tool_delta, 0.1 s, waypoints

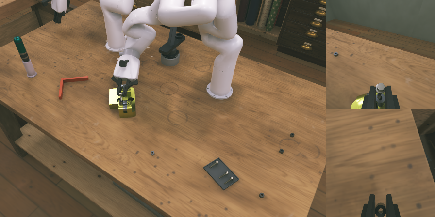R -632 878 1595, -30 91 -29, -69 0 73, 15. L -168 828 902, -20 46 -87, -98 -5 19, 13. Camera 947, 0 72 69, 100 -1 0

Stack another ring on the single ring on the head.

R499500500500500500493 L496501502500500501493
